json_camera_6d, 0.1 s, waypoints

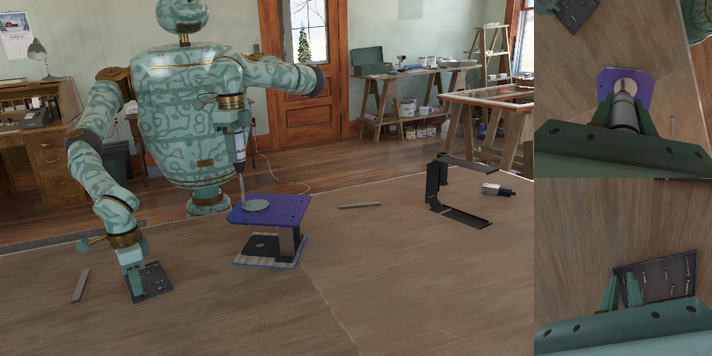R -302 254 872, 9 94 34, -48 -26 84, 15. L -75 -58 954, 9 94 34, 41 -35 84, 36. Base. Camera 537, -9 -94 -34
{"right": {"position": [-0.302, 0.254, 0.872], "rotation": [-0.871, 0.240, -0.428, -0.483, -0.260, 0.836], "gripper": 0.015}, "left": {"position": [-0.075, -0.058, 0.954], "rotation": [-0.906, -0.062, 0.419, 0.413, -0.346, 0.842], "gripper": 0.036}, "base": [0.000, 0.000, 0.000]}

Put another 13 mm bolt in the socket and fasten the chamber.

{"right": {"position": [-0.302, 0.253, 0.873], "rotation": [-0.871, 0.239, -0.429, -0.483, -0.260, 0.836], "gripper": 0.015}, "left": {"position": [-0.077, -0.073, 0.949], "rotation": [-0.908, -0.064, 0.414, 0.409, -0.346, 0.844], "gripper": 0.026}, "base": [0.000, 0.000, 0.000]}
